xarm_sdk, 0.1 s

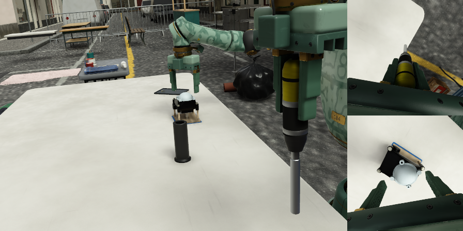R 480 -438 123, 1 0 -100, -71 71 0, 88. L 486 405 292, 0 0 -100, -25 97 0, 31. Base. Camera 693 805 428, -12 -94 -31, -98 15 -8
right.set_servo_cartesian([479.9, -438.1, 123.4, -179.8, 0.6, -134.9])
right.set_gripper_position(679)
left.set_servo_cartesian([485.7, 405.0, 291.6, 180.0, 0.0, -165.3])
left.set_gripper_position(237)
base.move(0.0, 0.0, 0.0)

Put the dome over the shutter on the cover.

right.set_servo_cartesian([480.3, -438.2, 133.1, -179.9, 0.6, -134.9])
left.set_servo_cartesian([485.5, 405.1, 292.4, 180.0, 0.0, -165.3])
left.set_gripper_position(164)
base.move(0.0, 0.2, 0.0)
